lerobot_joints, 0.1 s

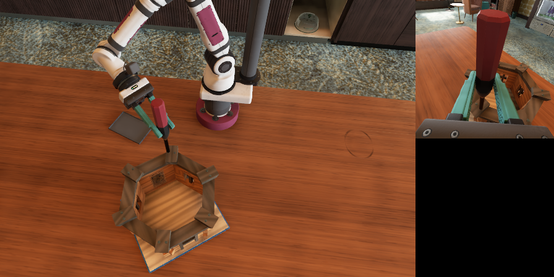R joints 60 13 118 25 106 11, 304 -116 312, 58 69 -42, 76 -65 0, 30. Camera 707 46 936, -53 -6 -85, -12 99 0
{"j1.pos": 60.4, "j2.pos": 12.8, "j3.pos": 118.2, "j4.pos": 24.7, "j5.pos": 106.1, "j6.pos": 11.5, "grip.pos": 37}

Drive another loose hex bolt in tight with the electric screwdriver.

{"j1.pos": 60.3, "j2.pos": 13.3, "j3.pos": 118.5, "j4.pos": 25.0, "j5.pos": 105.6, "j6.pos": 11.1, "grip.pos": 0}
